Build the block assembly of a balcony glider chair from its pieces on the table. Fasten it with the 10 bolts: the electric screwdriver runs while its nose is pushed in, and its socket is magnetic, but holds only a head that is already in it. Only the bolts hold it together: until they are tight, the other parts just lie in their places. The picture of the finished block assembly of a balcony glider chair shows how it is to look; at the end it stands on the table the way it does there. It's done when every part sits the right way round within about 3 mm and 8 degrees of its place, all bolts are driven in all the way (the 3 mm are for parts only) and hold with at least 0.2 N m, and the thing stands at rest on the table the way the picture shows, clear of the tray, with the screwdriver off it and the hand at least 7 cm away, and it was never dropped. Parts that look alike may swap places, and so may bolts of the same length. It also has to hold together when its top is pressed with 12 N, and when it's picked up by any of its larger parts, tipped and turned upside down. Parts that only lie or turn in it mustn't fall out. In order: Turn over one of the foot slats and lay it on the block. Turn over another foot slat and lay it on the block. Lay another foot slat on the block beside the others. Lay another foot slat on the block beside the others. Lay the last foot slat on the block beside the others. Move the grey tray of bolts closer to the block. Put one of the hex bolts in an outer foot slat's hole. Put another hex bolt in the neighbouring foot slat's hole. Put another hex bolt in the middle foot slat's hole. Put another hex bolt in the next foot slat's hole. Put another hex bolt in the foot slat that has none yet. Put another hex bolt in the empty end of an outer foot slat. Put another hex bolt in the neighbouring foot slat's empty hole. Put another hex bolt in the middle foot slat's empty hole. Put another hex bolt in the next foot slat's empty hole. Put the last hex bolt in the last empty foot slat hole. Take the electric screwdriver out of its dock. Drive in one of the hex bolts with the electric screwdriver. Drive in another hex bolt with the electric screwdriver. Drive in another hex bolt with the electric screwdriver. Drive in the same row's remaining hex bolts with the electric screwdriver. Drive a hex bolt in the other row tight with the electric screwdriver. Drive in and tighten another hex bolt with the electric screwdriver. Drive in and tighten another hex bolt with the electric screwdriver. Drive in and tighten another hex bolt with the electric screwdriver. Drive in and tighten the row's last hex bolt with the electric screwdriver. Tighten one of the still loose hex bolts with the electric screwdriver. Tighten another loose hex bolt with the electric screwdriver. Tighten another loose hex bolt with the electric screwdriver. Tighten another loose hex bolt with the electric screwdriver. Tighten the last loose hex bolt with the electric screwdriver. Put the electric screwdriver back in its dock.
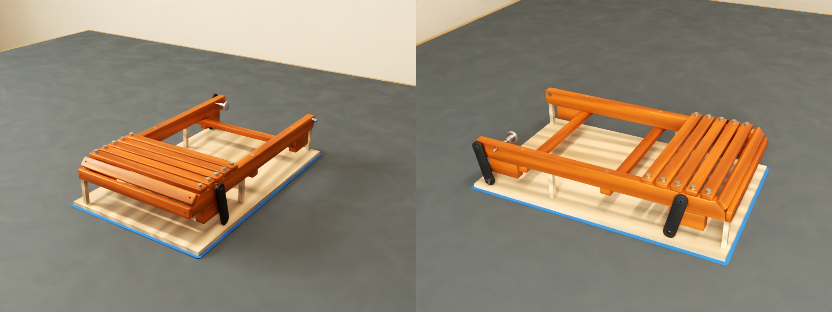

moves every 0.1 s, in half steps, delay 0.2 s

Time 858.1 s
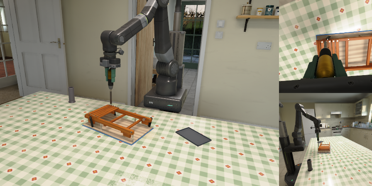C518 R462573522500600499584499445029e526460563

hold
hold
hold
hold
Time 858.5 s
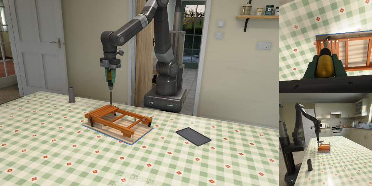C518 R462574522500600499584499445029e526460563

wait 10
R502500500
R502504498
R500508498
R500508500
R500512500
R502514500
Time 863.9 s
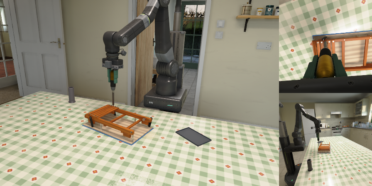C518 R465574520500600499584499445029e527460562

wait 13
R502500500
R502504498
R502506498
R502508500
R502512500
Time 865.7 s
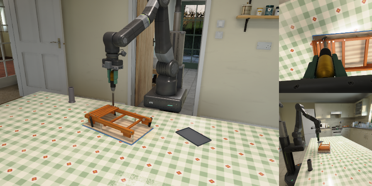C518 R465574520500600500584500445029e527460562

R502514500
R502512500
hold
hold
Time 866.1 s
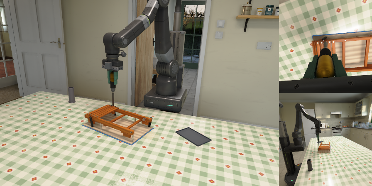C518 R465575520500600500584500445029e526460561

hold
R502510500
hold
hold
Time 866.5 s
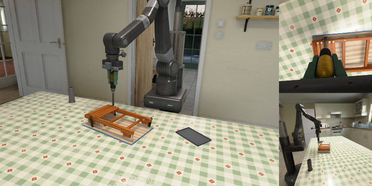C518 R465576520500600500584500445029e526460561

hold
hold
hold
hold
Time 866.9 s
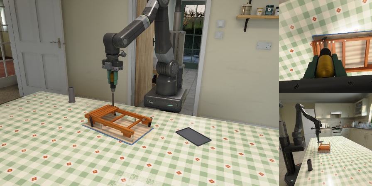C518 R465576520500600500584500445029e526460561

hold
hold
hold
hold
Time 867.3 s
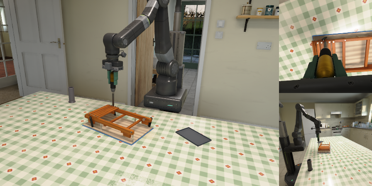C518 R465576520500600500584500445029e526460561

hold
hold
hold
hold
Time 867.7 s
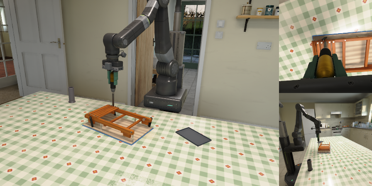C518 R465576520500600500584500445029e526461561

hold
hold
hold
hold
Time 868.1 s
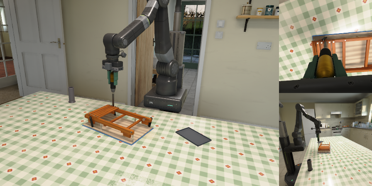C518 R465576520500600500584500445029e526461561

hold
hold
hold
hold
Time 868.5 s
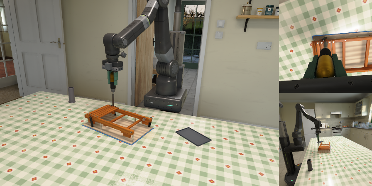C518 R465576520500600500584500445029e526461561

hold
R502498500
R502488500
R506482497
R513474493
R519484492
R519498492
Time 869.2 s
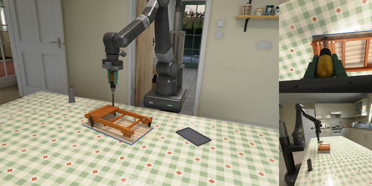C518 R465574520500600500584500445029e527460562

R513506493
R506504497
hold
hold
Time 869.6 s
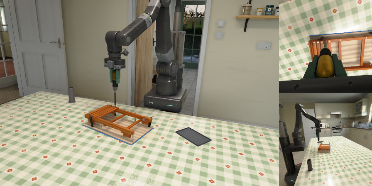C518 R469573518500600499584499445029e529460562

R502498502
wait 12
R500500502
R500504502
R500508502
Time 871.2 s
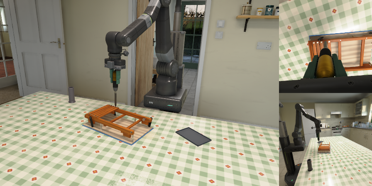C518 R469574518500600499584499445029e529460562

R502508500
R502510500
R502514500
R502512502
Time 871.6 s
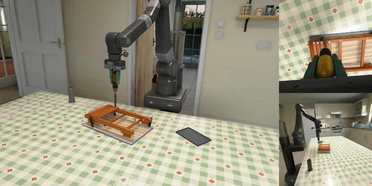C518 R469575518500600499584500445029e528460562

R502508502
hold
hold
hold
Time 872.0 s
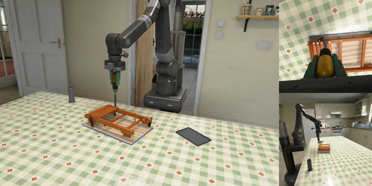C518 R469576518500600499584499445029e528460561

hold
hold
hold
hold
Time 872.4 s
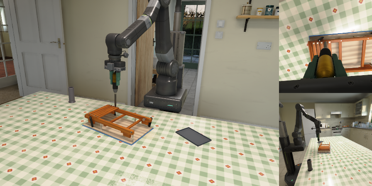C518 R469576518500600499584499445029e528460561

hold
hold
hold
hold
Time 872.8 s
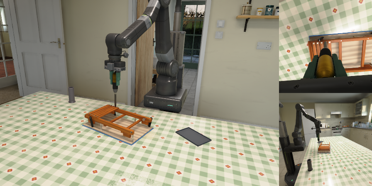C518 R469576518500600499584499445029e528460561

hold
hold
hold
hold
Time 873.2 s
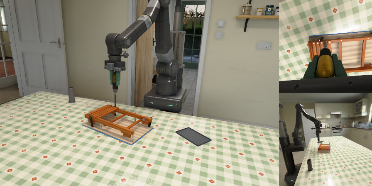C518 R469576518500600499584499445029e528460561

hold
hold
hold
hold
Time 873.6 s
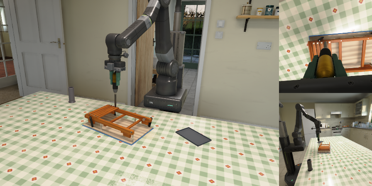C518 R469576518500600499584499445029e528460561

hold
hold
hold
hold
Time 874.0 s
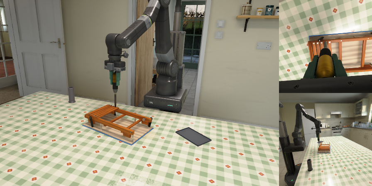C518 R469576518500600499584499445029e528460561

hold
R502500500
R500492500
R504484498
R508478497
R515478494
R519492490
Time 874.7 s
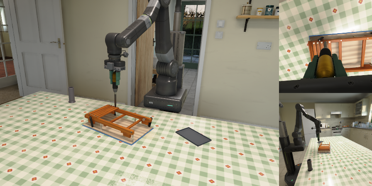C518 R469574517500600500584500445029e529460562

R517502490
R509504495
R502502500
R502500502
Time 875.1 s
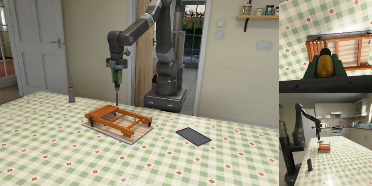C518 R472573516500600499584500445029e530459562

hold
hold
hold
hold
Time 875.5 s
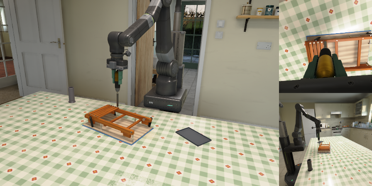C518 R472574515500600499584499445029e530459562

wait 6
R502502500
R502506500
R502508500
R502508502
R502512502
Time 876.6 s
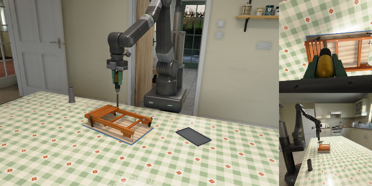C518 R472574515500600499584500445029e530460562

R502514502
R502514500
hold
hold
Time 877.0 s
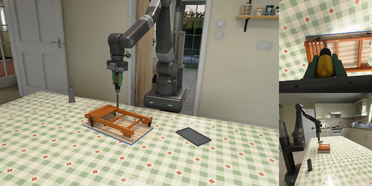C518 R472576516500600499584499445029e529460561

hold
hold
R502506502
hold
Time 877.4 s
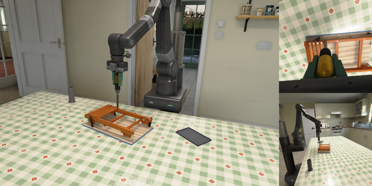C518 R472576515500600499584500445029e529460561

hold
hold
hold
hold
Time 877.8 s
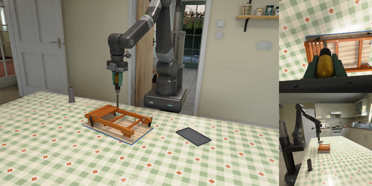C518 R472576516500600499584499445029e529460561

hold
hold
hold
hold
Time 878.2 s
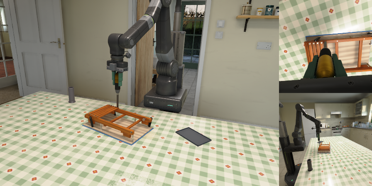C518 R472576516500600499584499445029e529460561

hold
hold
hold
hold
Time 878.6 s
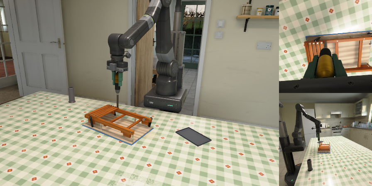C518 R472576516500600499584499445029e529460561

hold
hold
hold
hold
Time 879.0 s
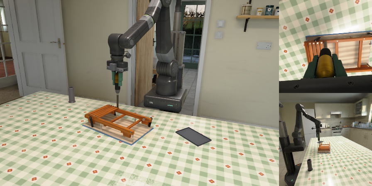C518 R472576516500600499584499445029e529460561

hold
hold
hold
hold
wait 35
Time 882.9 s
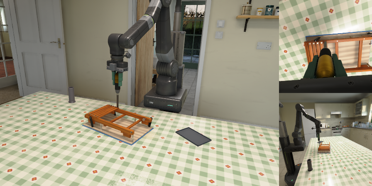C518 R472576516500600499584499445029e529460561

hold
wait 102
R502498500
R502484500
R498464504
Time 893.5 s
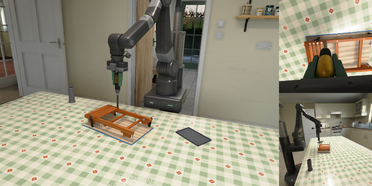C518 R472576516500600499584499445029e529460561

R491440509
R473434521500502500500
R450444537500506500500
R430456550500508500500
